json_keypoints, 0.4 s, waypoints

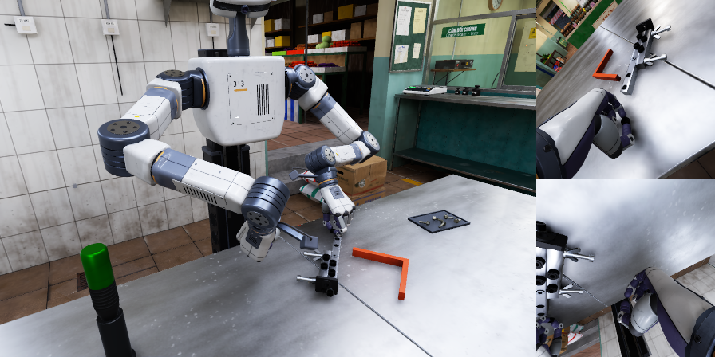R 475 -145 76, -60 70 -37, -15 -56 -81, 1, tips 17 35 106, 18 59 108, 7 43 74, -10 40 66, -21 39 59. L 431 90 -3, 0 0 -100, -99 11 0, 5, tips 18 -33 106, 18 -61 107, 6 -44 66, -10 -42 59, -21 -41 54. Camera 1041 -486 474, -81 48 -35, 51 86 -2
{"right": {"points": [547.8, -229.9, 121.2, 476.9, -139.5, 84.9, 473.7, -151.3, 67.7], "thumb": [17.3, 35.2, 106.0], "index": [18.3, 59.1, 108.0], "middle": [6.6, 43.3, 74.1], "ring": [-10.0, 40.3, 66.3], "little": [-21.1, 39.0, 59.5]}, "left": {"points": [431.1, 90.4, 116.5, 419.1, 91.4, -3.5, 443.7, 88.7, -3.4], "thumb": [17.6, -32.9, 105.7], "index": [18.1, -60.8, 107.2], "middle": [6.0, -44.4, 66.3], "ring": [-9.8, -41.7, 59.5], "little": [-21.5, -40.5, 54.3]}}

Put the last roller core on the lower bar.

{"right": {"points": [548.4, -228.8, 127.7, 482.8, -134.3, 91.7, 478.8, -146.4, 73.9], "thumb": [17.3, 34.2, 106.0], "index": [17.8, 60.1, 108.0], "ring": [-10.1, 40.4, 65.6], "little": [-20.9, 39.0, 59.6]}, "left": {"points": [430.4, 89.4, 131.5, 420.3, 90.3, 11.5, 441.1, 88.0, 11.6], "thumb": [17.7, -35.8, 104.9], "index": [18.0, -58.3, 106.3], "middle": [6.0, -44.5, 66.3], "ring": [-9.8, -41.8, 59.3], "little": [-21.3, -40.3, 55.0]}}
